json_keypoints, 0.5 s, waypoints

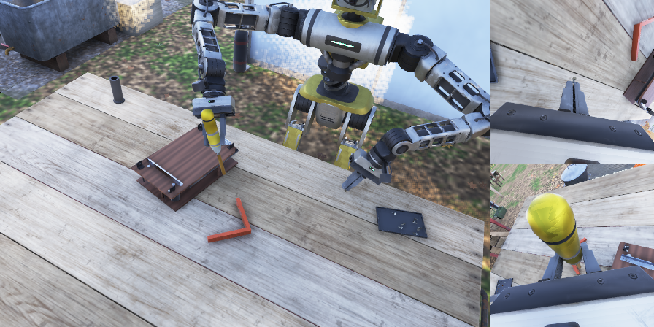R 614 -196 261, 68 40 -61, 35 -91 -22, 33. L 423 173 91, 24 -41 -88, 15 -88 45, 2. Base. Camera 1273 182 921, -66 -28 -70, -44 90 6
{"right": {"points": [532.5, -244.1, 334.3, 604.7, -171.5, 266.3, 623.2, -220.2, 254.8]}, "left": {"points": [393.6, 221.7, 197.2, 424.1, 163.4, 96.3, 420.9, 182.6, 86.6]}, "base": [0.0, 0.0, 0.000]}

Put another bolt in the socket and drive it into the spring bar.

{"right": {"points": [479.2, -177.1, 344.7, 537.3, -87.5, 285.7, 557.2, -122.4, 268.6]}, "left": {"points": [400.6, 168.2, 206.6, 433.3, 95.3, 116.4, 443.5, 111.1, 109.6]}}
